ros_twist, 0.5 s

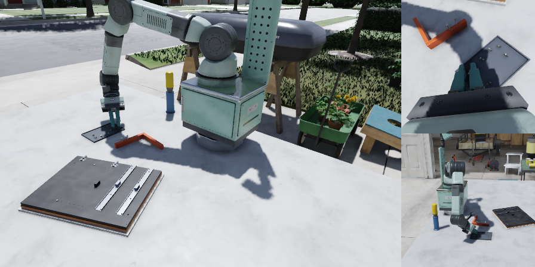R 230 -379 24, 38 60 -70, 84 -54 -1, 13. Camera 778 489 527, -70 -53 -48, -61 79 3

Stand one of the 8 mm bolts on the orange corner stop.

twist: {linear: {x: 0.001, y: -0.001, z: -0.006}, angular: {x: 0.00, y: 0.00, z: -0.01}}
gripper: {position: 0.013}
